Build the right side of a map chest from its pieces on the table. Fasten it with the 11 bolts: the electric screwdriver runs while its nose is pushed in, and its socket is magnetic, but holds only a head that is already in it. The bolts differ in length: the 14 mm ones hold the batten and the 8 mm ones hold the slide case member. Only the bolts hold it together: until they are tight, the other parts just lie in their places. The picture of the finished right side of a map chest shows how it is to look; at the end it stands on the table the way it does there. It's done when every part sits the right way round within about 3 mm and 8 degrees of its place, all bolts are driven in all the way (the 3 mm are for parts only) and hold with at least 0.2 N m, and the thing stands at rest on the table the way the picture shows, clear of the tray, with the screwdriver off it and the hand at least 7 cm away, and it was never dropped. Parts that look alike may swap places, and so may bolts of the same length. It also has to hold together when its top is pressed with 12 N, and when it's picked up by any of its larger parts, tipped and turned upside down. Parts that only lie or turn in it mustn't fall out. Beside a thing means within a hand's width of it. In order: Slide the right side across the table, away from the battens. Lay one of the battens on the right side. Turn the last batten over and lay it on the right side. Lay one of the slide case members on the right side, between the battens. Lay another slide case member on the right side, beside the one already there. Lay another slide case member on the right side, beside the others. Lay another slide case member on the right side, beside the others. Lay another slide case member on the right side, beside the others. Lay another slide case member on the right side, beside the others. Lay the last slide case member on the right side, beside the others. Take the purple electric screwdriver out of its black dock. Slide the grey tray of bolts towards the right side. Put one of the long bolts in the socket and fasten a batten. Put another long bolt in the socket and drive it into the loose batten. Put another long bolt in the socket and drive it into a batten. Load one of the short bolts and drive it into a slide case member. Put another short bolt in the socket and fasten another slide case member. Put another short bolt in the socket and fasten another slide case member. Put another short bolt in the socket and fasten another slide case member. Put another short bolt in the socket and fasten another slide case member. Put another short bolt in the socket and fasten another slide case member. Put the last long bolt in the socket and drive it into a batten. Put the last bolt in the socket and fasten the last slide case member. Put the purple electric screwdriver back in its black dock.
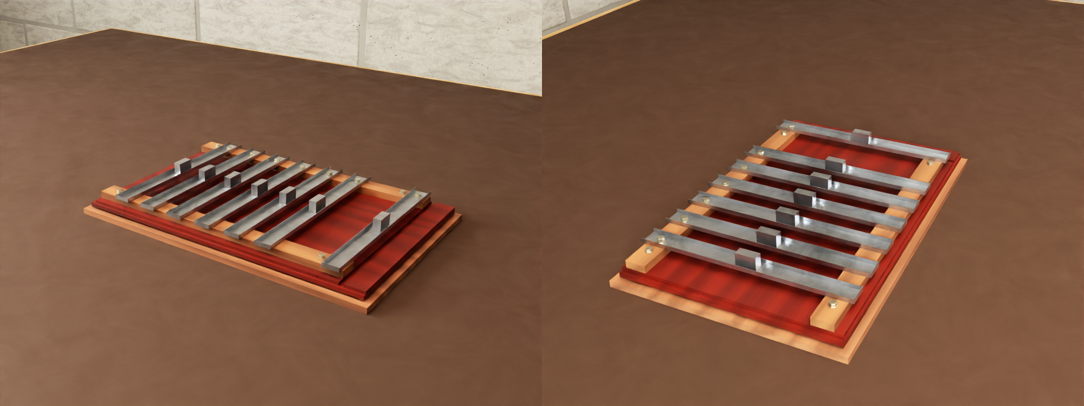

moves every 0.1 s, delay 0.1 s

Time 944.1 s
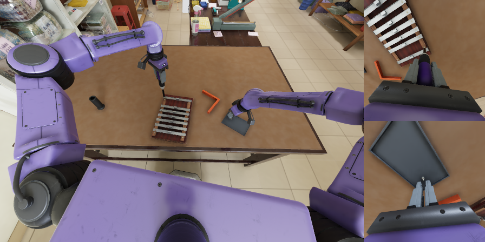C562 R574660348491598519410500455010e609552280 L473617378501600502431499573031e415552317

R499508502500504500500
R500507501
R501506501
R502504500
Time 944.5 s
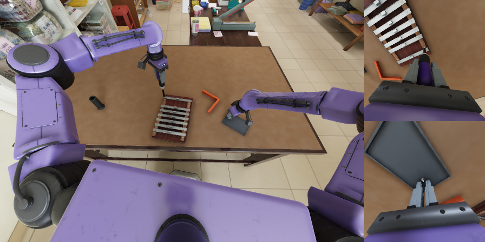C562 R574663348491598519409500459010e608553282 L473617378501600502431499573031e415552317

R501502500
hold
hold
hold
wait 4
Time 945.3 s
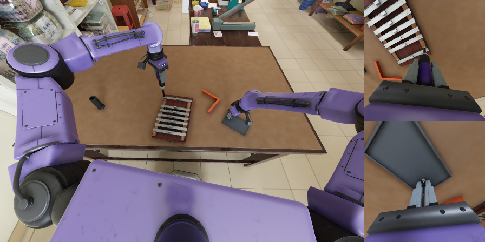C562 R574663349491598519409500459010e608553282 L473617378501600502431499573031e415552317

R501501500500500500490
hold
hold
hold
hold
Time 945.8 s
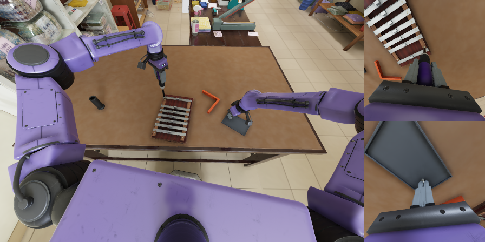C562 R574663349491598519409500459001e608553282 L473617378501600502431499573031e415552317

hold
R500501499
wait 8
L501499499500499499500
R500499500e503502499 L503498497499496498500
R499497500500501501500 L506498495499492495500
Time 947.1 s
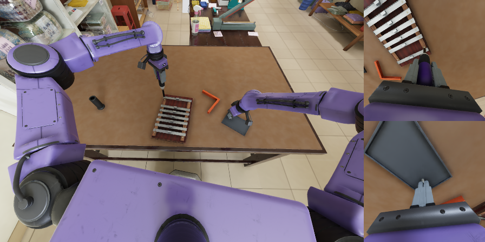C562 R574663349491598519409500459002e608553282 L473617378501600502431500572031e415552317

R496493500499505502500 L512497491497485491500
R493490499498511504500 L517497487495478488500
R486489499497520506500 L522497483492471484500e488504495
R480489499496528509500 L526499480489467481500
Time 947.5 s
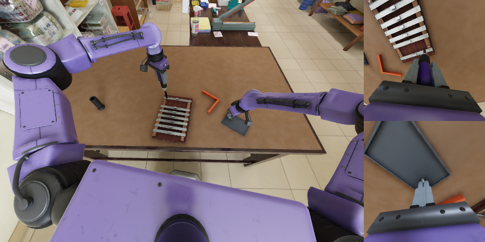C562 R573662348491598519407498463002e608554282 L476618376509600500422507562031e413552316

R474492501494536511500 L528499478486464480500
R470495502492542513500 L530499477484463480500
R467498503490546514500 L531501477481464481500
R466499503490547515500e480496512 L533504477479465481500e488511496
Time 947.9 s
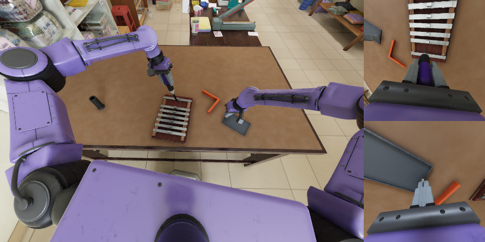C562 R566659349486598517401486499002e604550284 L485617369531595495409531526031e408553314

R466498502489548515500 L533508478478468482500
R466498502488548514500 L533510480478471484500
R466498502487547514500e480497511 L528511484481477487500
R466498502486547513500 L523511488485483490500
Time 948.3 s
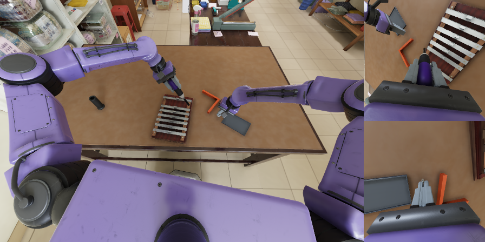C562 R555658349479597515418474551002e597548288 L495619362552585489415550483031e405556313

R465499502485547513500 L516509492491490494500
R465500503484547513500e479501510 L511507494495494497500
R466499503484546512500
R467497502484545512500 L502502498
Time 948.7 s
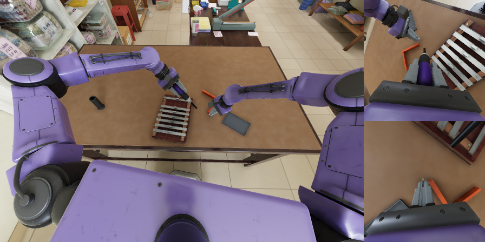C562 R543658350472595512460477589002e589547291 L502623359561578487424553464031e406559314

R470497502484541510500 L500500499500500499500
R474497502486535509500
R481499501489527507500 L500499500
R488499501492519505500
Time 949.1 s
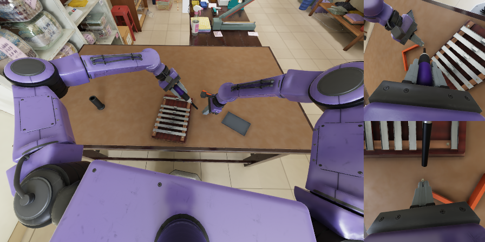C562 R533657351466593510507493599002e582547294 L502624359561578487424553463031e406559314

R494500500
hold
hold
hold
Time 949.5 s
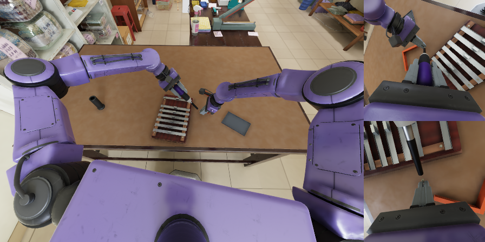C562 R530657351463593509524500597002e580547295 L502624359561578487424554463031e406559314

hold
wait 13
R499498500
R497496500
R495492500
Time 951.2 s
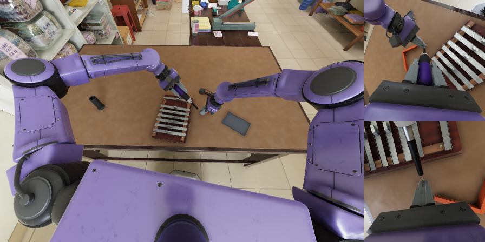C562 R530657351463593509524500597002e580547295 L502624359561578487424554463031e406559314

R494490500e500495498
R494489501
R494490501
R496491501
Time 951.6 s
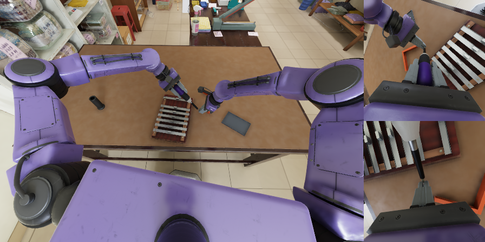C562 R528654352463593509524500597002e580546294 L502624359561578487424554463031e406559314

R496494501
R498496501
R498498502
hold
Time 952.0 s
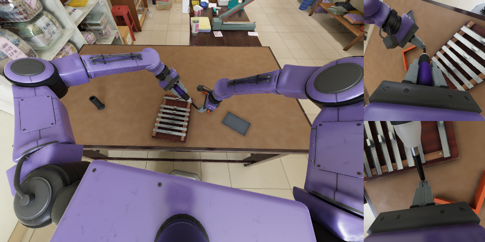C562 R527653352463593509524500597002e579545294 L502623359561578487424554463031e406559314

R498499501
R498499499
R498499498
hold
R500498497 L501500499
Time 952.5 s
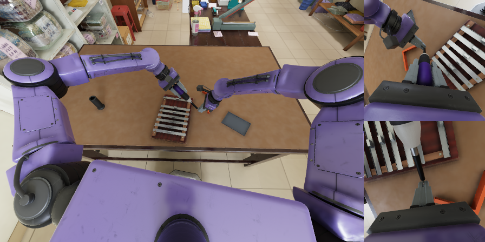C562 R527653352464593509524500597002e579545294 L502623359561578487424553463031e406559314

R501497498
R502497500
R501497502
R501498504
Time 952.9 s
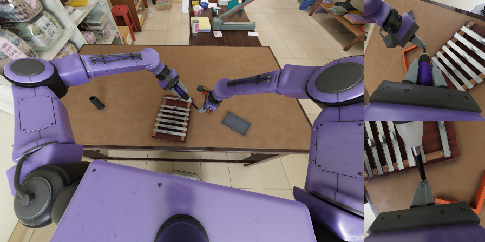C562 R527652351463593509524500597002e579544294 L502623359562578487424554463031e406559314

R499499504
R497501503
R495501501
R495501499
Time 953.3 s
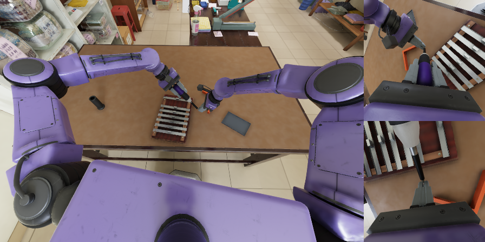C562 R528652353463593509524500597002e579545294 L502623359562578487424554463031e405559314

R497499497
R499498496
R501497498
R502497501
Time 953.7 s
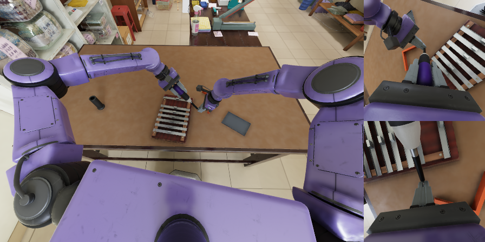C562 R527653352464593509524500597002e578545294 L502623359561578487424553463031e406559314

L501501500507508498500
R499498502 L501501499515518497500
L501501499524530494500e496515500
L501501499531539493500
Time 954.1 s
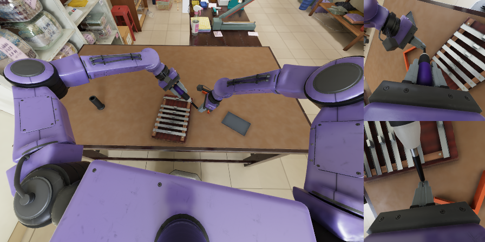C562 R527653352463593509524500597002e579545294 L502623359562577487423557471031e405560314

L501501499536544491500
L501501499538546491500
L500501499535543491500e496519499
L500501498531539493500
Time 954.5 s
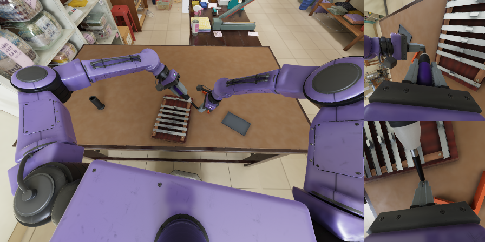C562 R527653352464593509524500597002e578545294 L502623359563577487428564528031e403565314

L500501498522527495500
L500500499512516497500
hold
hold
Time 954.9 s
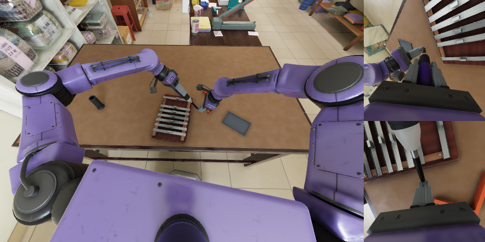C562 R527652352463593509524500597001e579544294 L502623359564576487449554567031e402568313

hold
hold
hold
hold
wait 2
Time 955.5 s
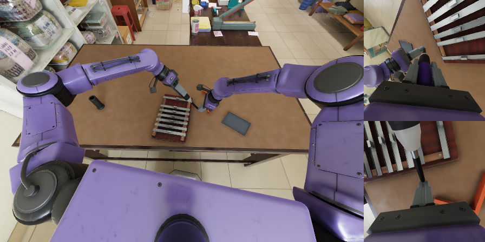C562 R527652352463593509524500597001e579544294 L502623359564576487451554568031e403569313

hold
hold
hold
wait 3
R500500500500500500514
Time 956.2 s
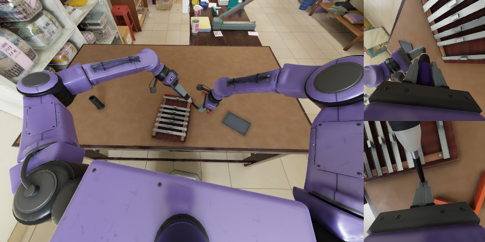C562 R527652352463593509524500597001e579544294 L502623359564576487451554568031e403569313

R500500500500500500510
hold
hold
hold
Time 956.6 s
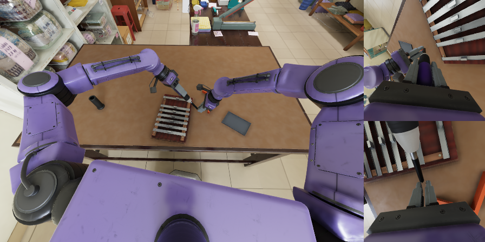C562 R527652353463593509524500597011e579544294 L502623358563576486451554568031e403568314

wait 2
R502502499 L499498500
R503504498 L497496500
R505506498 L491492498501500502500
R505506498500500500495 L485489494501500504500
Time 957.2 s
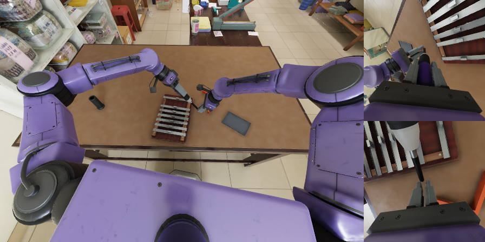C562 R527652352463593509524500597011e579545294 L502623359564576486451554568031e403568314

R501503496501501501500 L477486487502500509500
R494499492502502503500 L471485479503500512500
R483495485503503506500 L465485471504500516500
R472493479504504509500 L462485465505500519500e476481479
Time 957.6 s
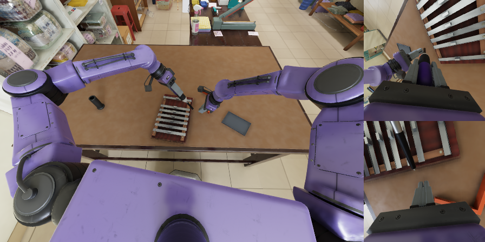C562 R528654351462592510524500597002e580545294 L496619355557581488446548569031e399564310

R461490472505505513500 L460487461505500521500
R452488467506506515500 L459490460505500521500
R447487463507507517500 L460494461504500521500
R444486463507507518500 L461495462504500522500
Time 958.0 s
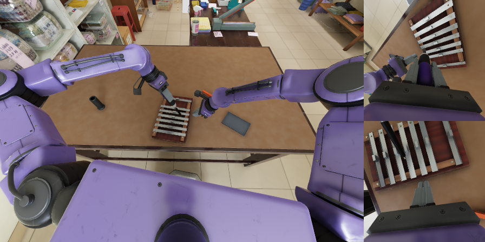C562 R517652344452586516530498595002e582543293 L484616344539592493438531572031e391559304

R444487463507507519500 L463496463504499522500
R444487463507507519500 L465498464505499521500
R447490464506506519500e502523507 L471502468504500518500e491496488
R450492466505506517500 L476505473503500514500
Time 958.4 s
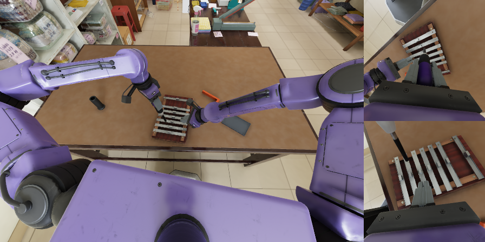C562 R499648332438574527538498593002e584545293 L471615332516599498432512572031e386555298

R458496471504505515500 L483506480502500510500
R466500478503503512500 L490506488501500506500
R479504486502502508500 L495504493
R489506492
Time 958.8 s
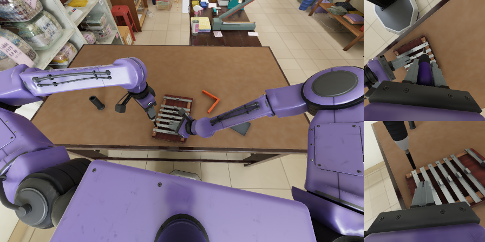C562 R484646322428561535543500590002e582552296 L465616325503600502431501572031e385555295

R496505497
hold
hold
R500501500
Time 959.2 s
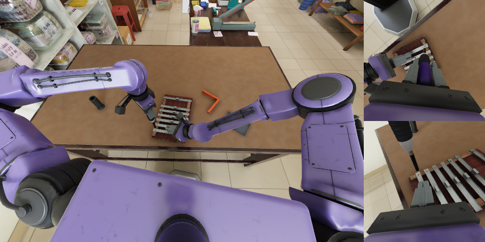C562 R481647320426558536544501590002e581557297 L464617324502600502431500572031e384555295

hold
hold
hold
hold
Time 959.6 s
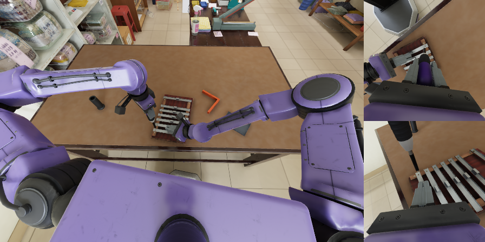C562 R481648320426558536544501590002e581557297 L464617324502600502431500572031e384555295

hold
hold
hold
hold
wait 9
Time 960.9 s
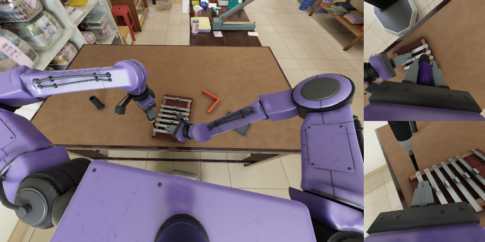C562 R481648321426558536544501590002e581557297 L465617324502600502431500573031e384555295

hold
hold
hold
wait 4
L500500500
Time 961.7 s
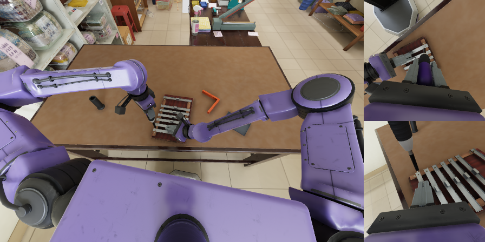C562 R481648321426558536544501590002e581557297 L465617324502600502431500573031e384555295

R500502500 L500501499
R500504501 L499504499
R500508500 L498507498
R500510500501500500500 L497510498500500501500
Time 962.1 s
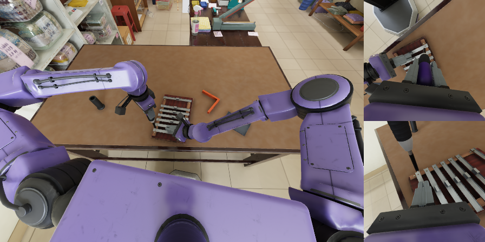C562 R481649321426558535544501590002e581558297 L464618324502600502431500572031e384555295

R500510500 L497511498
R500509500 L498510499
R500507500 L499508499
R500506500 L499507500
